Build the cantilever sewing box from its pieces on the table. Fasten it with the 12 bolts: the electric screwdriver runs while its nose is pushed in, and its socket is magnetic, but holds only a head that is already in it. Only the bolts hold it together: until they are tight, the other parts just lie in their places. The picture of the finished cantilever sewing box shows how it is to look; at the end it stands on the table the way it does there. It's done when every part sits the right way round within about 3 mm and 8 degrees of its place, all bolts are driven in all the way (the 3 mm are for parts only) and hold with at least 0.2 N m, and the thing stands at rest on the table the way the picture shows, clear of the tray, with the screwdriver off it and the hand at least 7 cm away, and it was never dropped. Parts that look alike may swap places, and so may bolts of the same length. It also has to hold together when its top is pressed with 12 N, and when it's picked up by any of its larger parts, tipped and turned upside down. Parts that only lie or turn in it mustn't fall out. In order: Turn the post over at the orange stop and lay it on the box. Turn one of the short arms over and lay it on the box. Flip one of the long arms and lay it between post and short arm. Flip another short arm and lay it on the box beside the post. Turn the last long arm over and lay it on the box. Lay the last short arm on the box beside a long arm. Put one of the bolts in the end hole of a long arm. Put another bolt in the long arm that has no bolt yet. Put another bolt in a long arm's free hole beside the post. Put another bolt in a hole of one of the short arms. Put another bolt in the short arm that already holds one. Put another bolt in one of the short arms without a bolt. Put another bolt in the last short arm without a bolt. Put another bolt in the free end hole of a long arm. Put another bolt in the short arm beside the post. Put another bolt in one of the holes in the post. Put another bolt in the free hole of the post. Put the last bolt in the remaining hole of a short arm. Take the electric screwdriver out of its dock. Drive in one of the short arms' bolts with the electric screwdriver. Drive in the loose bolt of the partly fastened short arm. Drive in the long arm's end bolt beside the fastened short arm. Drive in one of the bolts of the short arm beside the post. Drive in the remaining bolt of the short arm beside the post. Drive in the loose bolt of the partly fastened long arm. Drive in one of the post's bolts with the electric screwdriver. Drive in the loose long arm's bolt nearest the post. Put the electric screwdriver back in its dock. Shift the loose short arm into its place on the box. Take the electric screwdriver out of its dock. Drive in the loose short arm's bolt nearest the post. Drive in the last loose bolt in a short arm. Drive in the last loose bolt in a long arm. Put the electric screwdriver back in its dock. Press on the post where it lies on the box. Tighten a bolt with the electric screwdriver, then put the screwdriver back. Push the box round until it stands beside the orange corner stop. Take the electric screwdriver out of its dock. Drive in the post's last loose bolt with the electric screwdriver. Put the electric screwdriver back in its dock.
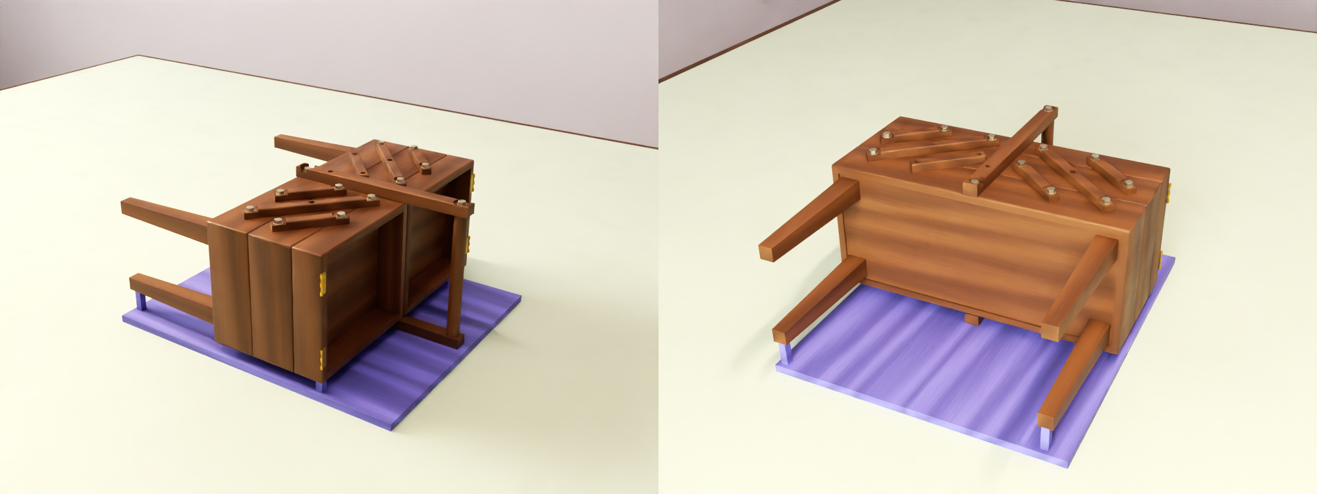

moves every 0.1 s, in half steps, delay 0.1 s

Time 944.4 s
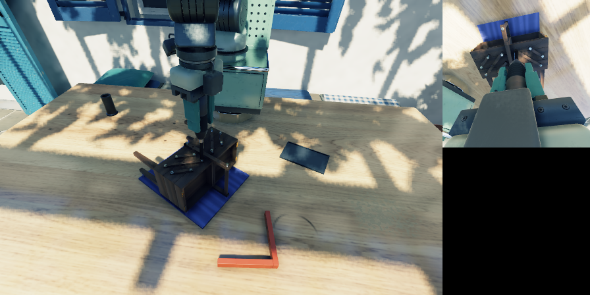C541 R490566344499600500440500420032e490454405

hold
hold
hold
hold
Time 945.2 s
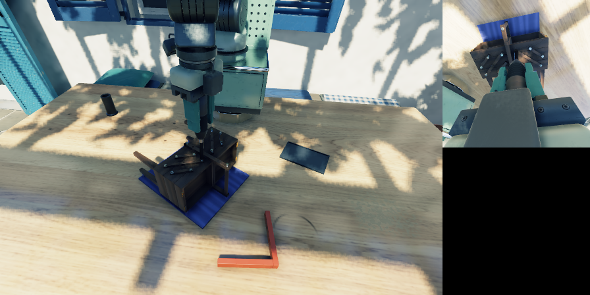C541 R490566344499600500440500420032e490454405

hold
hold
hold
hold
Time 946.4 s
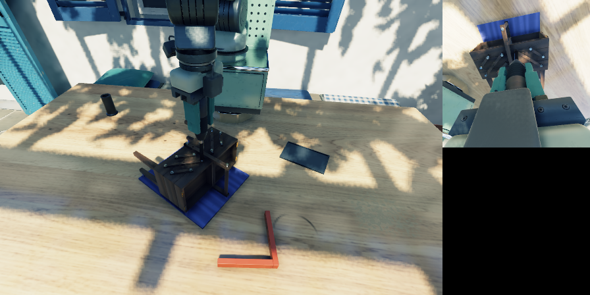C541 R490567344499600500440500420032e490454405

hold
R500508500
R500508500
hold
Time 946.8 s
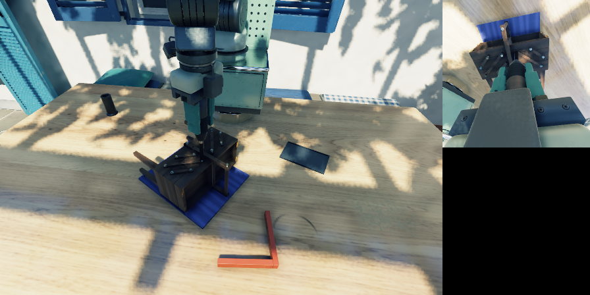C541 R490568344499600500440500420032e490454405

R500508500
hold
hold
hold
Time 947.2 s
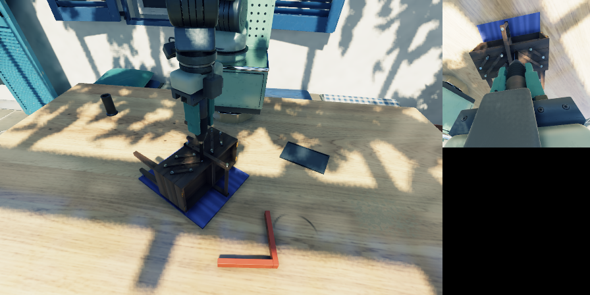C541 R490568344499600500440500420032e490454404

hold
hold
hold
hold
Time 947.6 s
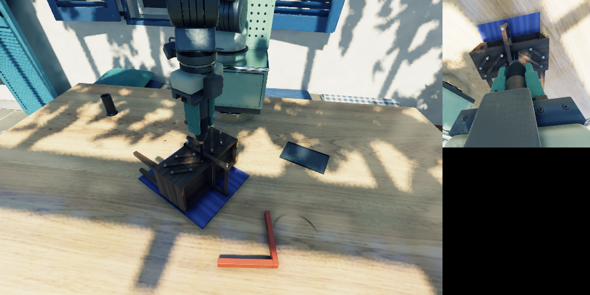C541 R490568344499600500440500420032e490454404

hold
hold
R500508500
hold
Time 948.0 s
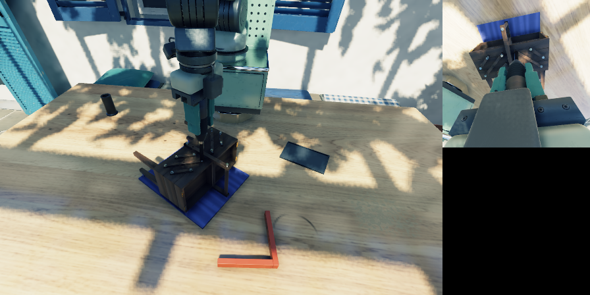C541 R490568344499600500440500420032e490454404

R500510500
hold
hold
hold
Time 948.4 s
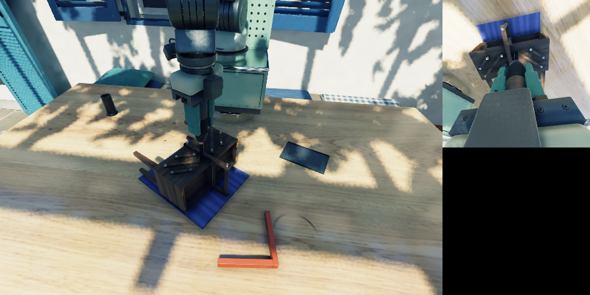C541 R490568344499600500440500420032e490455404

R500508500
hold
R500510500
hold
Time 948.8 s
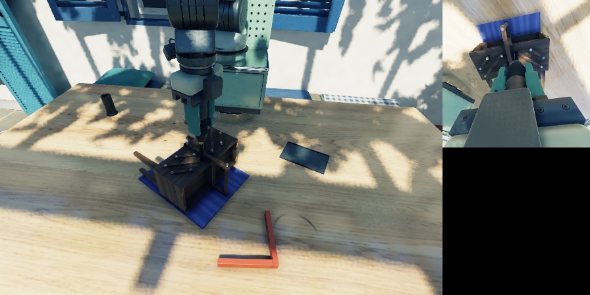C541 R490568344499600500440500420032e490455404

hold
hold
hold
hold
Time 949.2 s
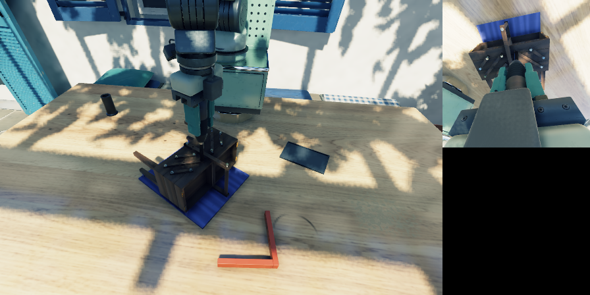C541 R490569344500600500440500420032e490455404

hold
R500510500
hold
hold
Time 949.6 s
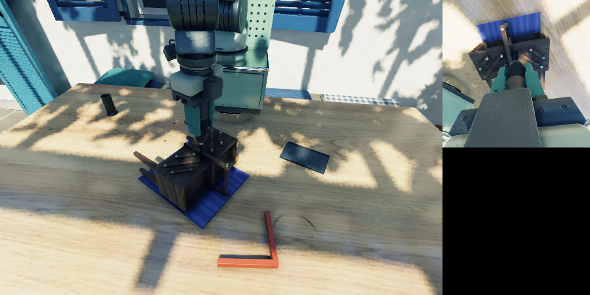C541 R490569344499600500440500420032e490455404

R500508500
hold
R500508500
R500510500
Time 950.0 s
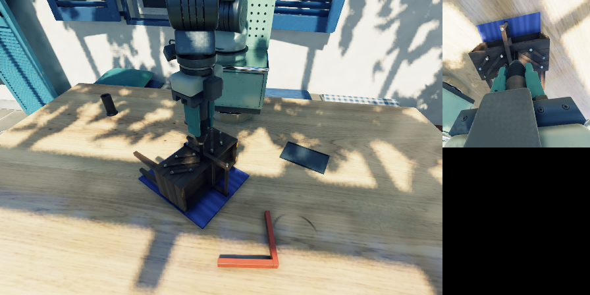C541 R490569344499600500440500420032e490455404

hold
hold
R500508500
hold
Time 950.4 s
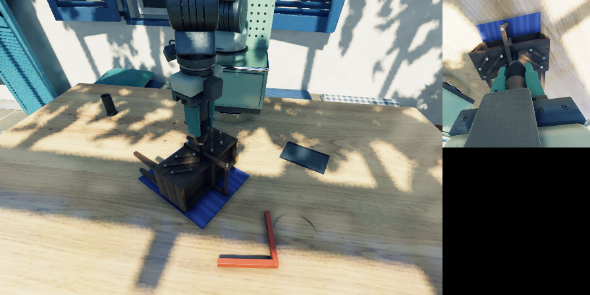C541 R490569344500600500440500420032e490455404

R500508500
hold
R500508500
R500510500
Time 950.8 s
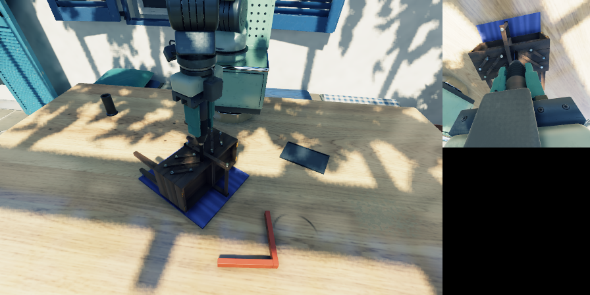C541 R490569344499600500440500420032e490455404

hold
R500508500
hold
hold
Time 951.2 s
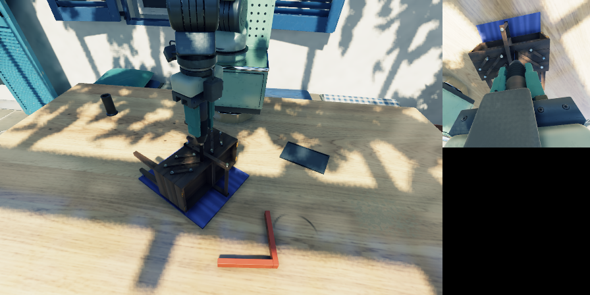C541 R490569344499600500440500420032e490455404

hold
R500510500
hold
R500508500
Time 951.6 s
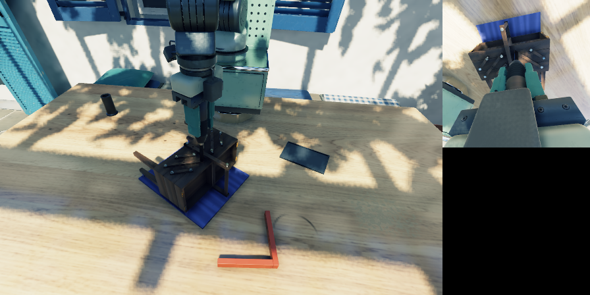C541 R490569344499600500440500420032e490455404

hold
hold
hold
R500510500
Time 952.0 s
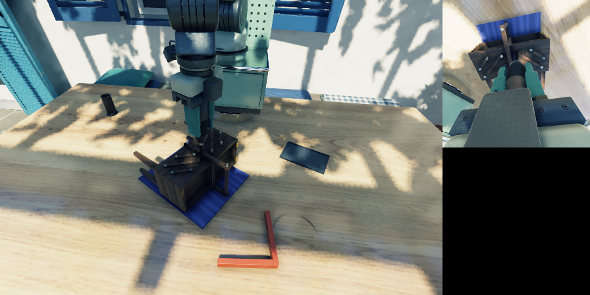C541 R490569344499600500440500420032e490455404

hold
hold
R500508500
hold
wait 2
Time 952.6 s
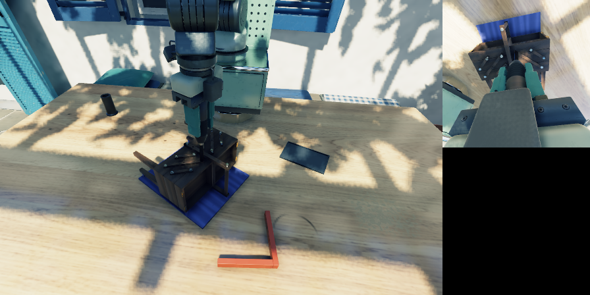C541 R490569344499600500440500420032e490455404

hold
hold
hold
hold
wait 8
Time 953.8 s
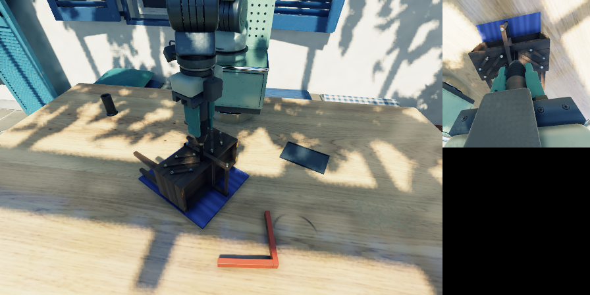C541 R490569344499600500440500420032e490455404

hold
hold
hold
hold
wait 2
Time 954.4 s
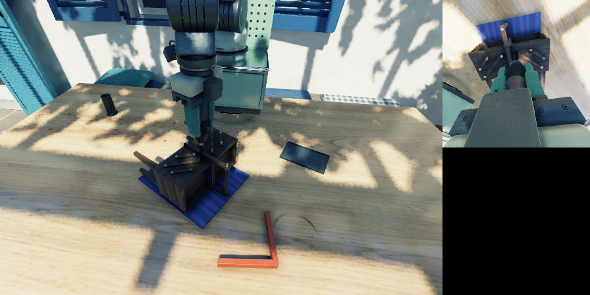C541 R490569344499600500440500420032e490455404

hold
hold
hold
hold
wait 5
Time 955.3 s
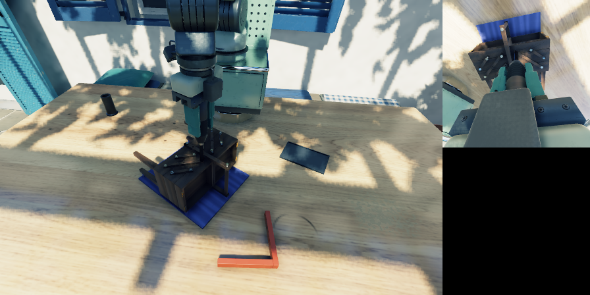C541 R490569344499600500440500420032e490455404

hold
hold
hold
hold
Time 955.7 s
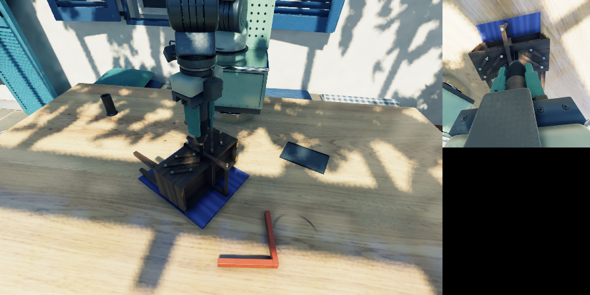C541 R490569344499600500440500420032e490455404

hold
hold
hold
hold
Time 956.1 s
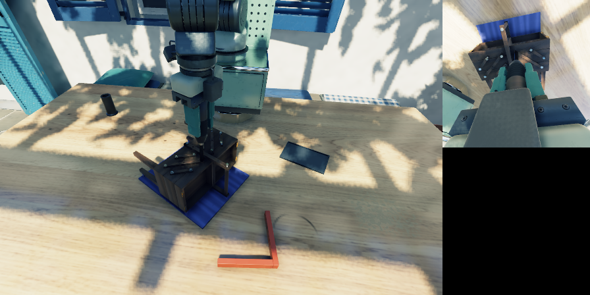C541 R490569344499600500440500420032e490455404

hold
hold
hold
hold
hold
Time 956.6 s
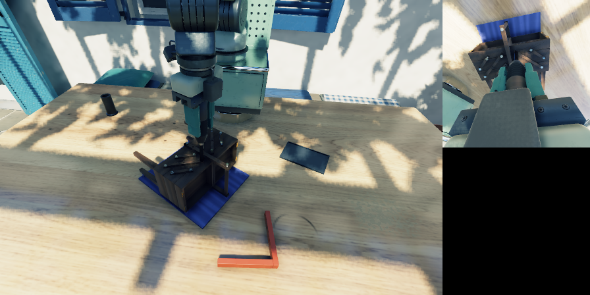C541 R490569344499600500440500420032e490455404

hold
hold
hold
hold
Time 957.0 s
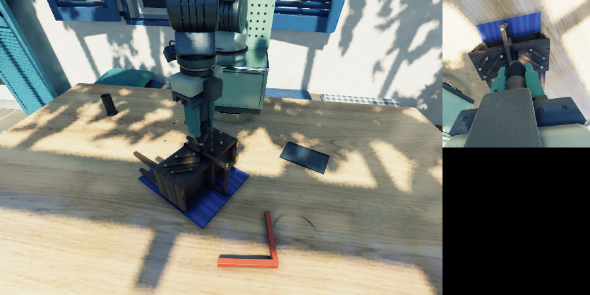C541 R490569344499600500440500420032e490455404

R500494500
R499458503
R501438502
R509450496
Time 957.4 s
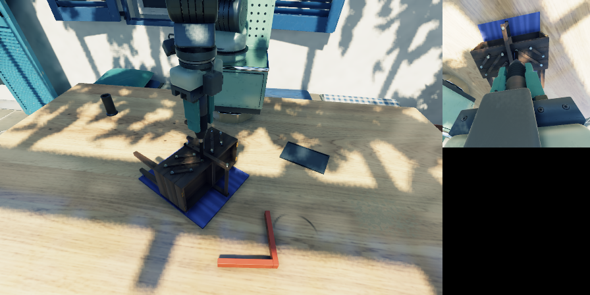C541 R490564344500600500440500420032e490454405

R525480490
R544494483
R555494477
R558492478
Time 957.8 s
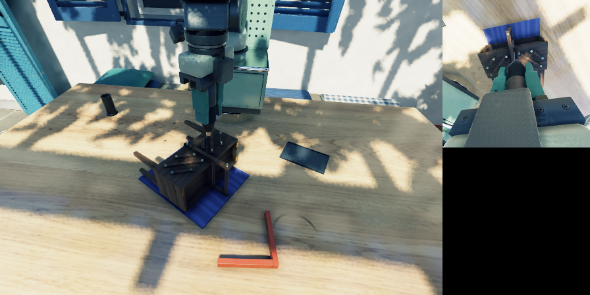C541 R497560342499600500440500420032e492452408

R551492480
R540494485
R525496490
R512498497
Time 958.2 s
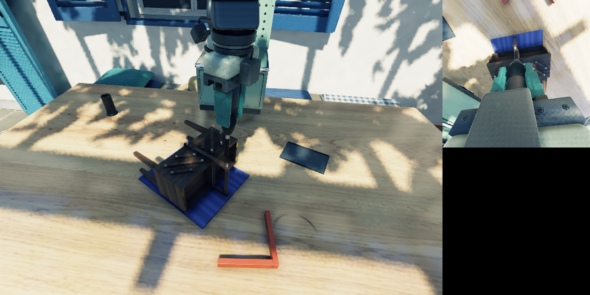C541 R506559338499600500440500420032e497453405

hold
hold
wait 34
R498502501
R497508502
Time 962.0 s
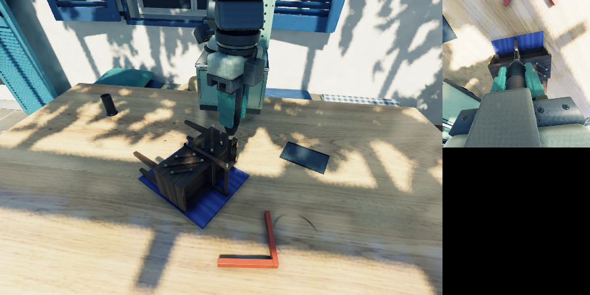C541 R507559338500600500440500420032e497453404

R495518503499500498500
R494526506
R496526505499500498500
R498518504
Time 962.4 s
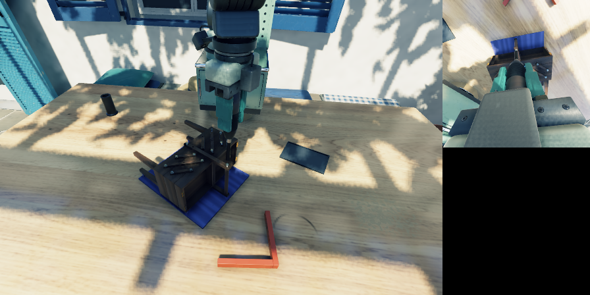C541 R506562339500600499440500420032e496454403

R498510501
R500506500
R502504499
R502502499
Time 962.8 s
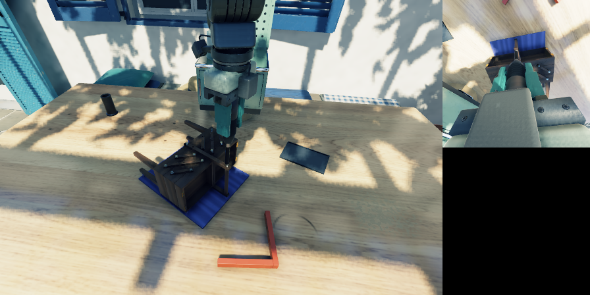C541 R506565339501600499440500420032e496455402

hold
hold
hold
hold
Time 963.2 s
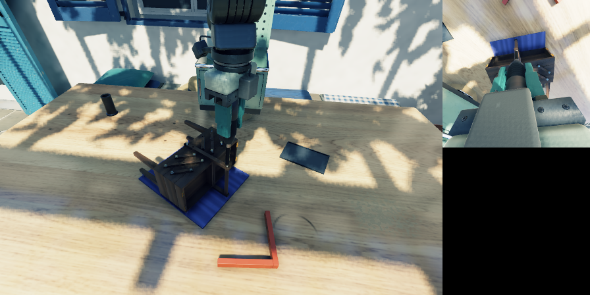C541 R506565339501600499440500420032e496455402

hold
hold
hold
hold
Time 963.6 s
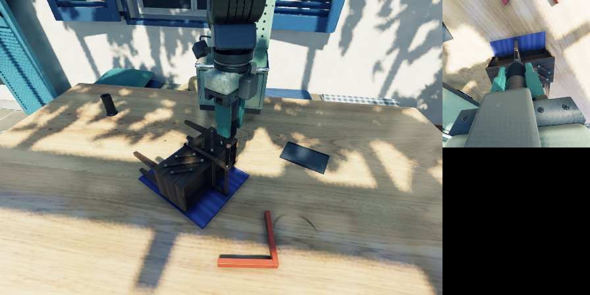C541 R506565339501600499440500420032e496455402

hold
hold
hold
hold
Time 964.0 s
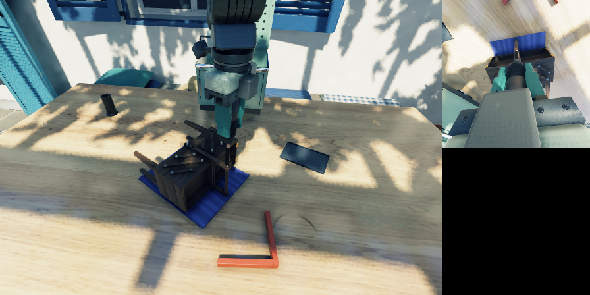C541 R506565339501600499440500420032e496455402

hold
hold
hold
hold
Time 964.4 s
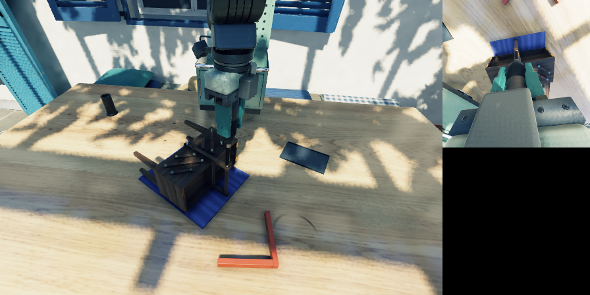C541 R506565339501600499440500420032e496455402

hold
hold
hold
hold
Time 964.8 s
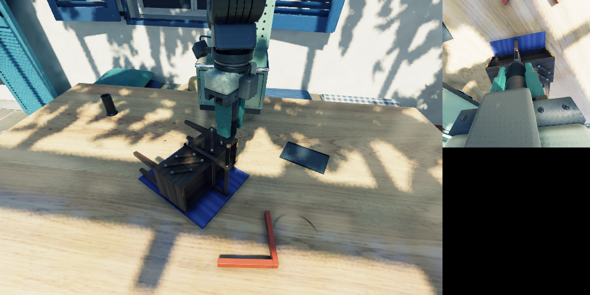C541 R506565339501600499440500420032e496455402

hold
hold
R500502500
R500506500
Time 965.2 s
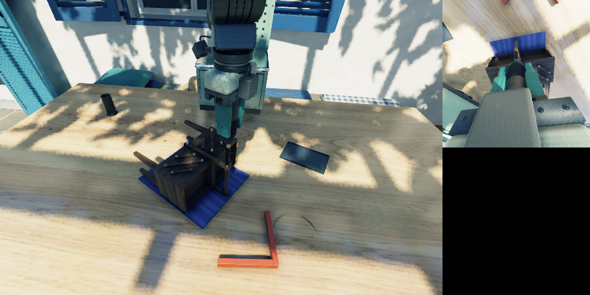C541 R506565339501600499440500420032e496455402

R500508500
hold
R500506500
R498508501
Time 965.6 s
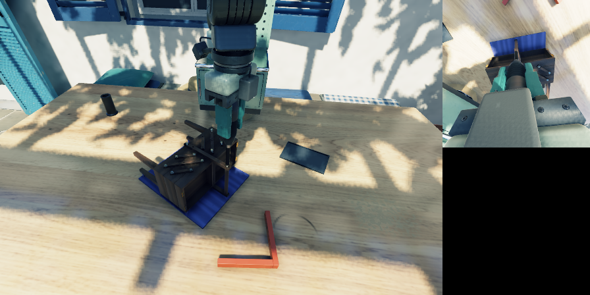C541 R506566339501600499440500420032e496455402

hold
R498506501
hold
R500508500
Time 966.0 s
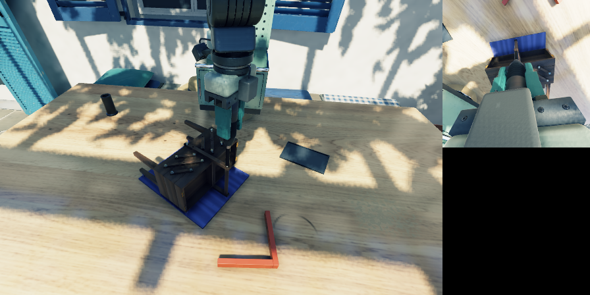C541 R506567339501600499440500420032e496455401

hold
R501508502
hold
hold
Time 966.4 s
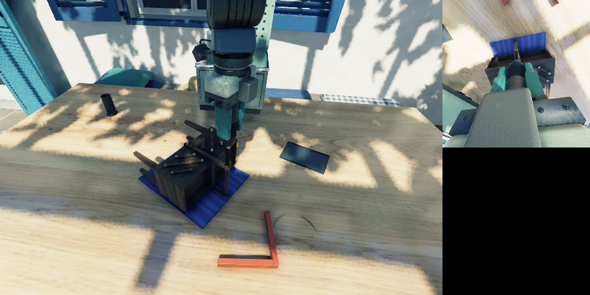C541 R506567339501600499440499420032e496456401

hold
R498506501
hold
hold
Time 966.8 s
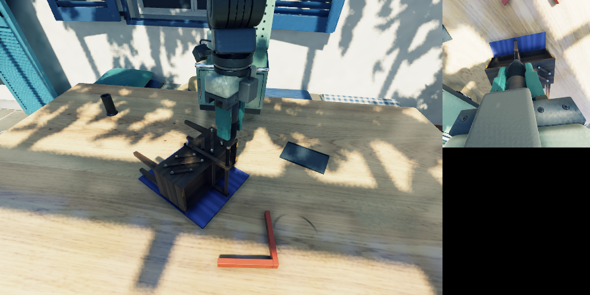C541 R506567339501600499440500420032e496456401

hold
hold
hold
hold
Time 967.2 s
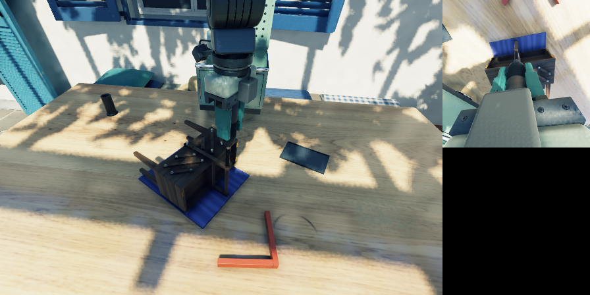C541 R506567339501600499440500420032e496456401

R501508502
hold
hold
R498508501
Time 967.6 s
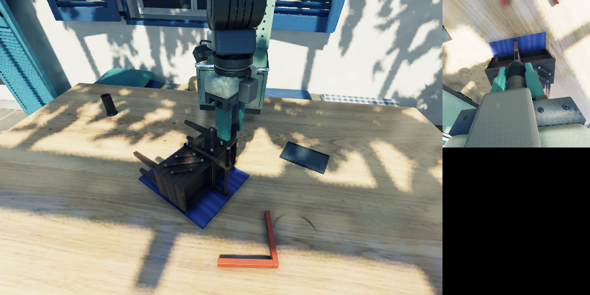C541 R506567339500600499440499420032e496456401

hold
hold
R501508502
R501510502
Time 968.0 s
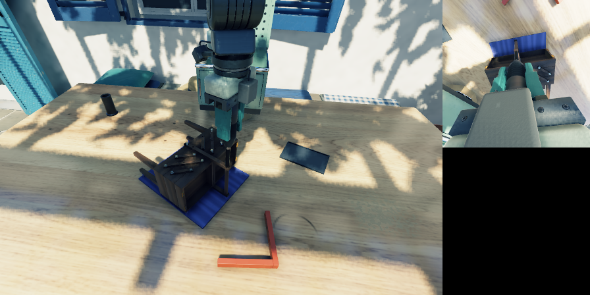C541 R506567339501600499440500420032e496456401

hold
R498508501
hold
hold
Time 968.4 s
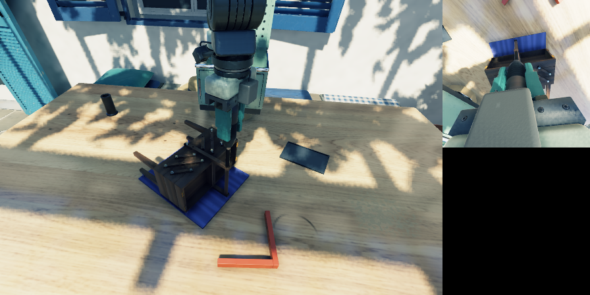C541 R506568339501600499440500420032e496456401

R501510502
hold
hold
hold
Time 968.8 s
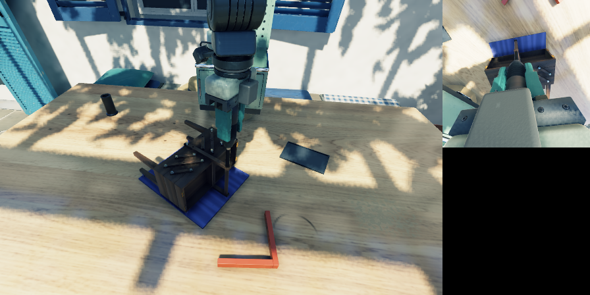C541 R506568339500600499440499420032e496456401

hold
hold
hold
R498510501
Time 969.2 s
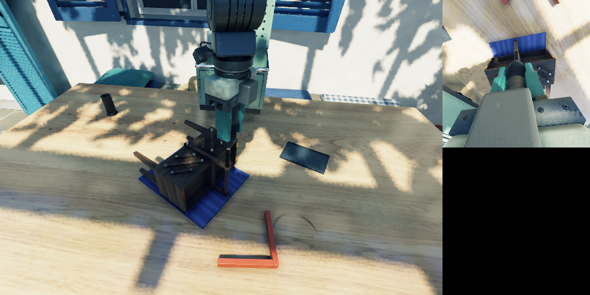C541 R506568339500600499440499420032e496456401

hold
hold
hold
hold
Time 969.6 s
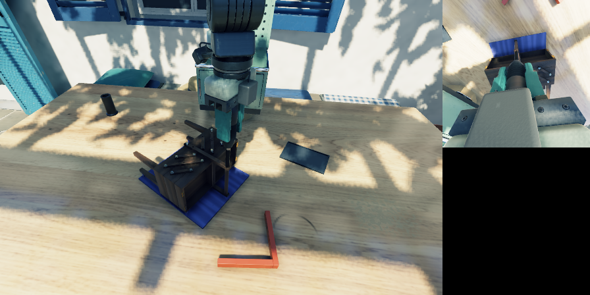C541 R506568339501600499440500420032e496456400

hold
hold
hold
hold
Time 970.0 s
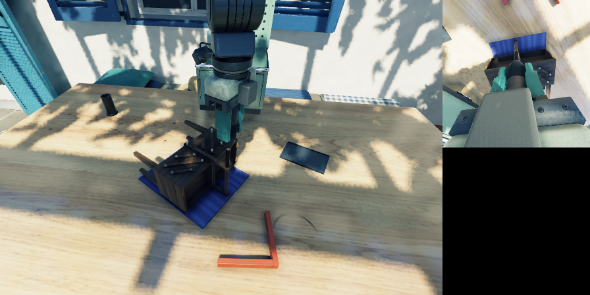C541 R506568339501600499440500420032e496456400

R499510503
hold
hold
hold
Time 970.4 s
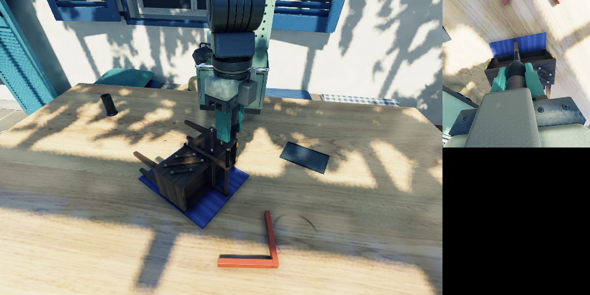C541 R506568339501600499440499420032e496456400

hold
hold
hold
hold
